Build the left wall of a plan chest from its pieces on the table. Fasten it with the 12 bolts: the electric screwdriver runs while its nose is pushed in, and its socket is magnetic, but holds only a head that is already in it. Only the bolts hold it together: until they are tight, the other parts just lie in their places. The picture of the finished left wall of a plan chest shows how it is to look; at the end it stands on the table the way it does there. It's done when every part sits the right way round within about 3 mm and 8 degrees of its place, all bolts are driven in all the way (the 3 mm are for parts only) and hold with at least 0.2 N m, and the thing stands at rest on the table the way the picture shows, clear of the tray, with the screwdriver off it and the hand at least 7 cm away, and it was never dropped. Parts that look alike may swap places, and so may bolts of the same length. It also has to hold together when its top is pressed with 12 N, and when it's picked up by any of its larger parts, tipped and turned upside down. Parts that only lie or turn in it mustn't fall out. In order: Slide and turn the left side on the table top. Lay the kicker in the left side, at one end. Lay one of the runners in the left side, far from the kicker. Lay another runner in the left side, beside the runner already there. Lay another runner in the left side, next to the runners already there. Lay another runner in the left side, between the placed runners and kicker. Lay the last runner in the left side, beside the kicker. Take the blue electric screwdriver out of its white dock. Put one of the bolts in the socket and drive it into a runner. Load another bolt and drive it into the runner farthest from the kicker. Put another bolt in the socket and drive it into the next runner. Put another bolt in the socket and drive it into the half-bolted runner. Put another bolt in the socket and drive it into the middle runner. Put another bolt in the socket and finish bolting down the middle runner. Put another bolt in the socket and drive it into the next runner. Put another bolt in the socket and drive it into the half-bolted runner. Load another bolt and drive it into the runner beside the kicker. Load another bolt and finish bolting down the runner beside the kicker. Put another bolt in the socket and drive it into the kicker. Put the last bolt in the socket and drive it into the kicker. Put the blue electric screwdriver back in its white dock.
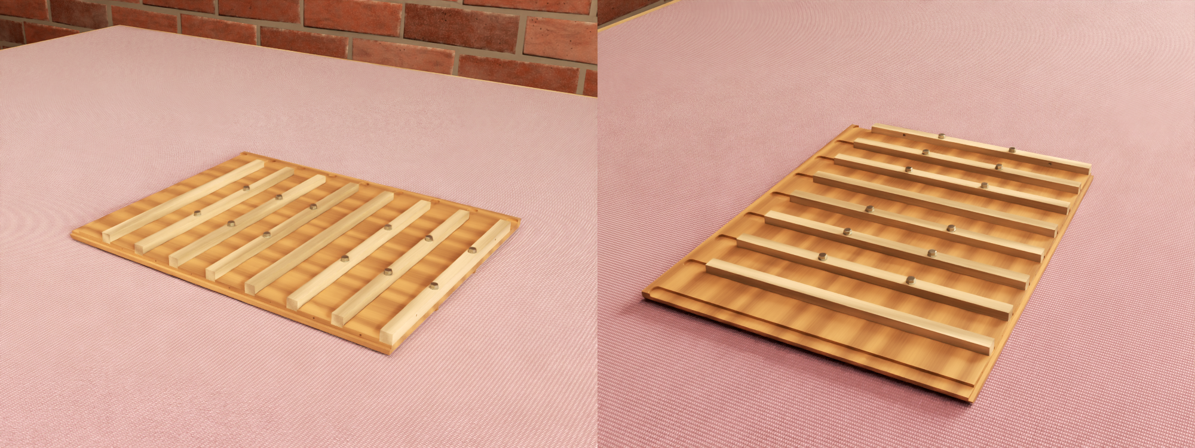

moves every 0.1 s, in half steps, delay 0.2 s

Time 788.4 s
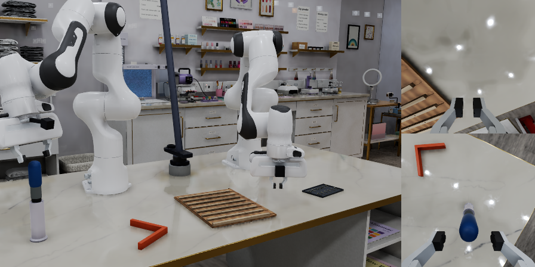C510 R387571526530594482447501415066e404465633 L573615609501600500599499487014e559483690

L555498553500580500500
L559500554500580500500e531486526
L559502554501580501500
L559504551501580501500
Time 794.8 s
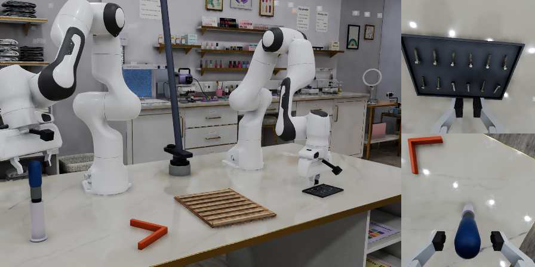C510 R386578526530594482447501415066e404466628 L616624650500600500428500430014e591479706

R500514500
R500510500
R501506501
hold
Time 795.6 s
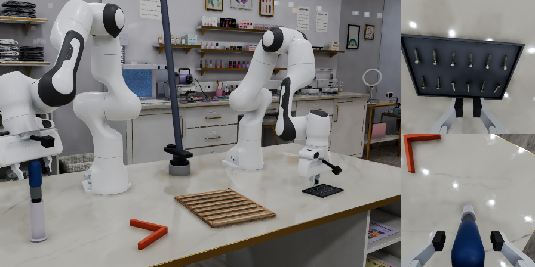C510 R386583526530594482447501415066e404467625 L616624650500600500428500430014e591479706

R500500500500500500460
R500500500500500500466
hold
hold
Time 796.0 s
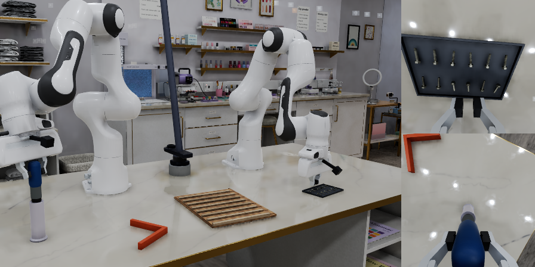C510 R386583526530594482447501415035e404467624 L616624650500600500428500430014e591479706

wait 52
R500498500
R500494500
R500482500
R500464500
R500446500
R501432499
R501424499
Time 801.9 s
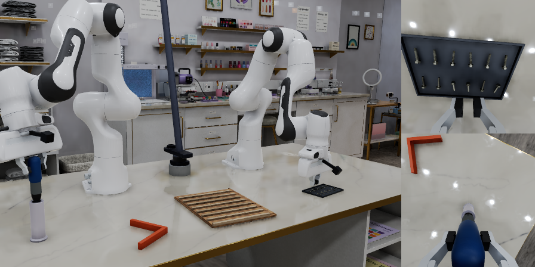C510 R386578526530594482447501415035e404466627 L616624650500600500428500430014e591479706

R500420500
R499420501
R500422500
R506424500500498500500e510498532
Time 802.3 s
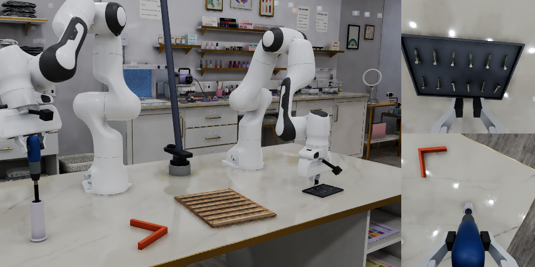C510 R386563526530594482447501415035e404465637 L616624650500600500428500430014e591479706

R512428505500494500500
R530440516499488501500
R555458531497482503500
R575472545496476504500
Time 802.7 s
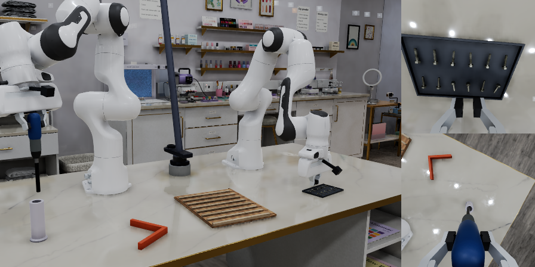C510 R388548527530594483449501414035e405465644 L616624650500600500428500430014e591479706

R585478553496472504500
R589480557497468503500
R590480559497466503500
R589484560497466503500
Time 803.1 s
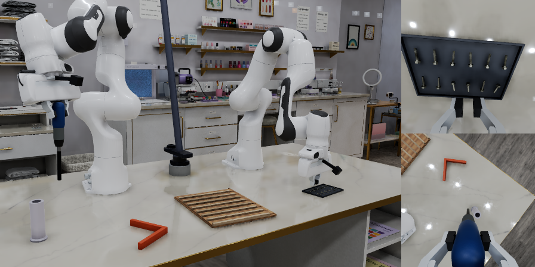C510 R404542536530594485465496406035e407466658 L616624650500600500428500430014e591479706

R587486561499466501500
R587488561500464500500
R590490562500462500500e489518542
R592492560500462500500
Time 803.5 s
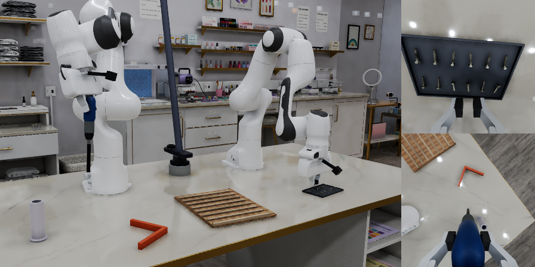C510 R422539549531595491489494401035e406469671 L616624650500600500428500430014e591479706

R592496557500462500500
R592494555500460497500
R593494553500460494500
R593494553500460494500e482502498
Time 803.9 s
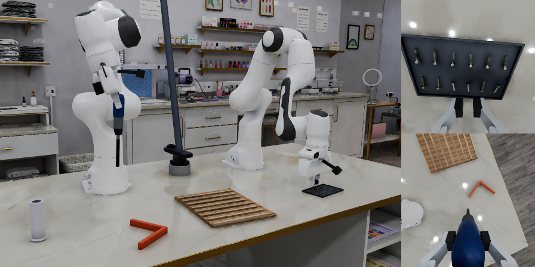C510 R441538561532595499517493402035e402473679 L616624650500600500428500430014e591479706

R595498552500460494500
R599500548502460493500
R601502544503460492500
R600502542502462490500
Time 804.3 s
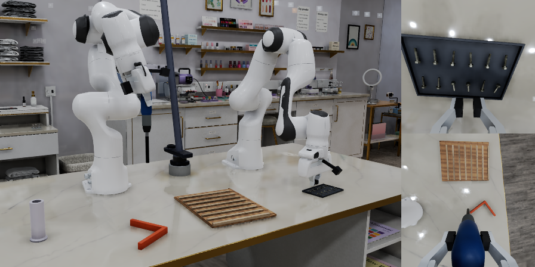C510 R461537572534594508545492411035e398474679 L616624650500600500428500430014e591479706

R597504539502464490500
R598504538501466489500e514482455
R599506535502466487500
R598508538502466487500
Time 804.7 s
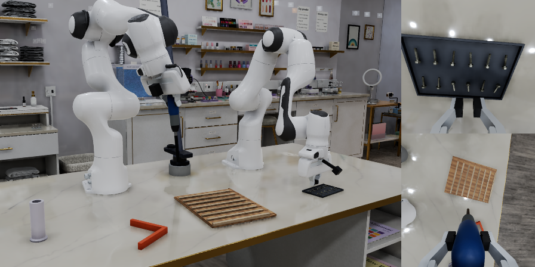C510 R481538581535592519567490426035e396471671 L616624650500600500428500430014e591479706

R597512539502468487500
R597516542502470487500
R594520539502472487500
R594524539504472486500
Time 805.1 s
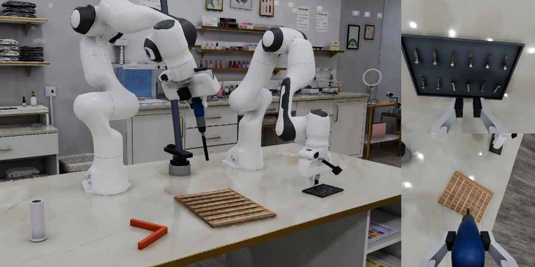C510 R501540589537588528581484444035e401467660 L616624650500600500428500430014e591479706

R594528539502472485500
R587532537502476485500
R579532534502480487500
R564534526502484490500
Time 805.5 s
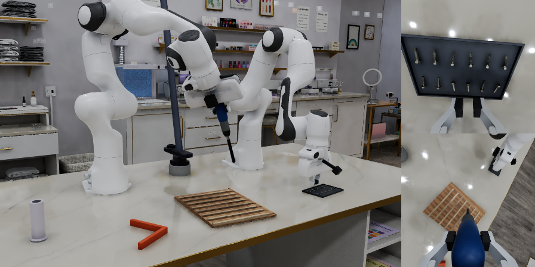C510 R518545597538585536589478460035e410465649 L616624650500600500428500430014e591479706

R546538518502490493500
R526534509
R515524502500500497500
R507514499
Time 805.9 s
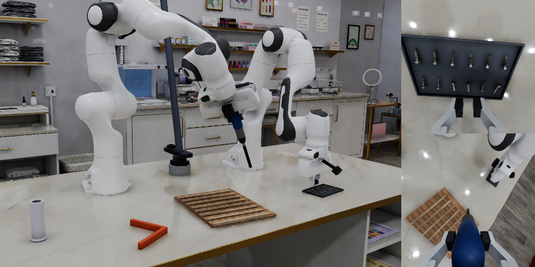C510 R532553603539582542591472471035e419465642 L616624650500600500428500430014e591479706

hold
R501500499
hold
hold
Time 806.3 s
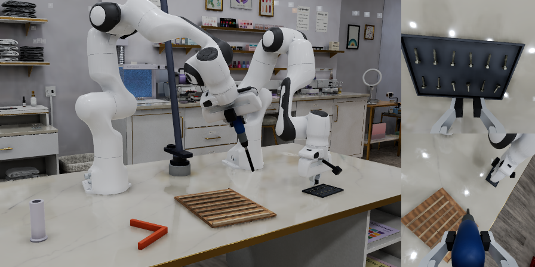C510 R533556603539582542591471471035e421465640 L616624650500600500428500430014e591479706

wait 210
L500502500500500500495
L501504499500498500500
L503508497
L504510496500496500500
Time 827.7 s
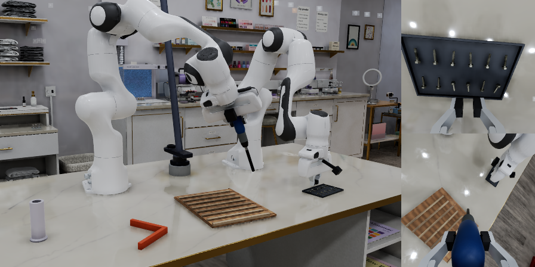C510 R534556603540582542591471471035e422465640 L616624650500600500428500430014e591479706

L503510497
L502508496
L501508499
L500508500
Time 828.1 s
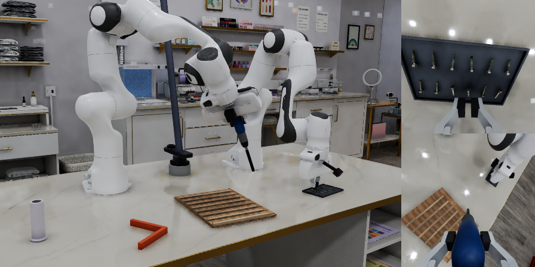C510 R534556603540582542591471471035e422465640 L617626649500600500430500429008e592481704

L500508500
L499506499e493504490
L500504500
L500502500
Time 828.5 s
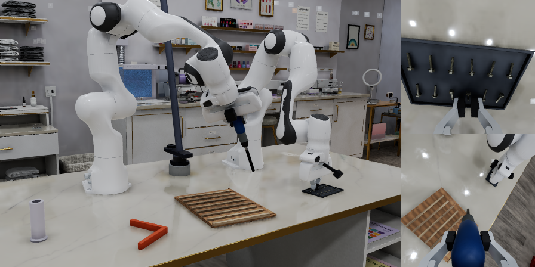C510 R534556603540582542591471471035e422465640 L617628649500600500430500429008e593482703

hold
L499502499
hold
L500502500
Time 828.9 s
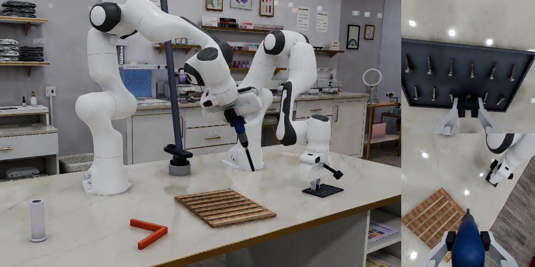C510 R534556603540582542591471471035e422465640 L617628649500600500430500429008e592482702

hold
L500502500
hold
hold
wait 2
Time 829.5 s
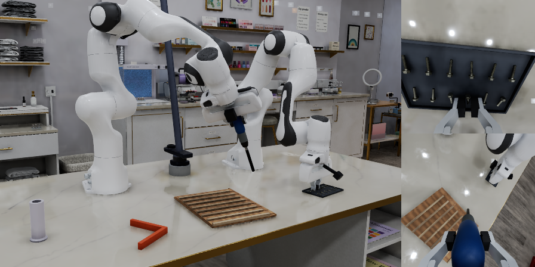C510 R534556603540582542591471471035e422465640 L617629649500600500430500429008e592483701

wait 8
L500500500500500500497
hold
hold
L500500500500500500497
hold
hold
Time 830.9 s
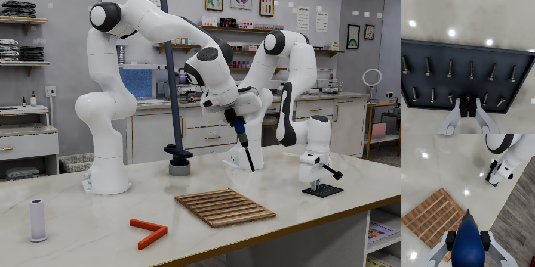C510 R534556603540582542591471471035e422465640 L617629649500600500430500429002e592483701

L500500500500500500505
hold
hold
hold
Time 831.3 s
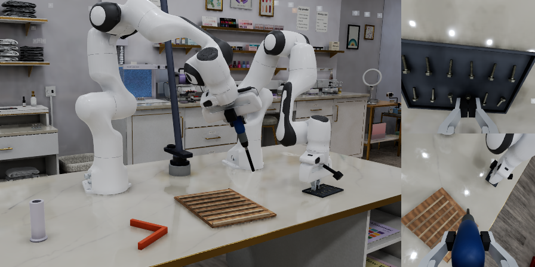C510 R534556603540582542591471471035e422465640 L617629649500600500430500429002e592483701

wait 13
L500494500
L500486500
L495474497500490500500
L488464492500478503500
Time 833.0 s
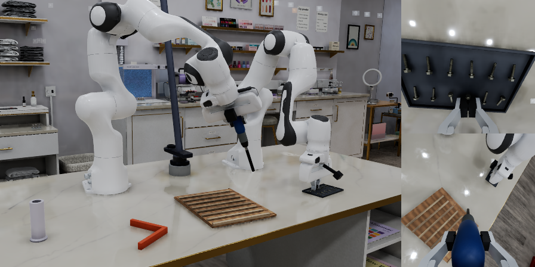C510 R534556603540582542591471471035e422465640 L617628649500600500430500429002e592483702

L478460485501456504500
L470462479501436507500
L460470474501424510500
L461476471502420511500
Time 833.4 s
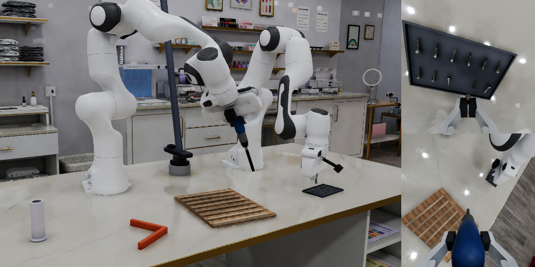C510 R534556603540582542591471470035e422465640 L614621647498600500449498414002e588478706

L461482471505418514500
L459486469505418517500
L459492469507420520500
L458496471509422522500
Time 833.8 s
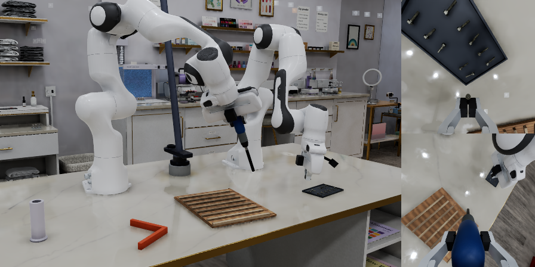C510 R534556603539582542591471471035e422465640 L606616641489599498507499400002e583476707

L461496471512422522500
L462496472514422522500
L463496474517424525500
L462494472518424527500
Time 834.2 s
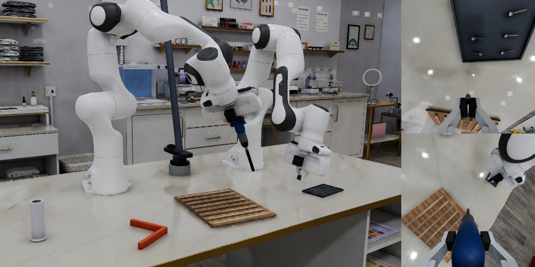C510 R534556603540582542591471471035e422465640 L597615635476597495561511421002e581476705

L461490471523424528500
L459486469525426528500
L459486469528428528500
L458488471531430531500
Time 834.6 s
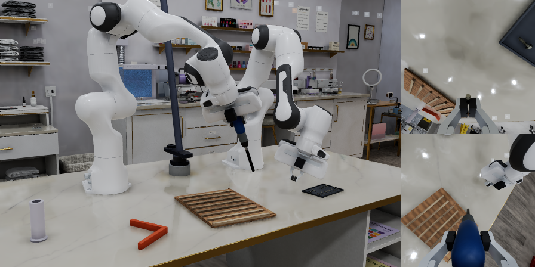C510 R534556603539582542591471471035e422465640 L589614629461592492589535469002e581477703

L459488472533430534500
L462486472536432535500
L462484472539434535500
L461484471543436536500
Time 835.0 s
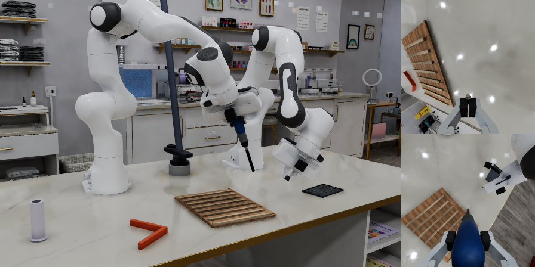C510 R534556603539582542591471471035e422465640 L580611623446584489579555527002e581479701

L459484472545440538500
L461484471546442539500
L462486472549446540500
L462488472552450540500
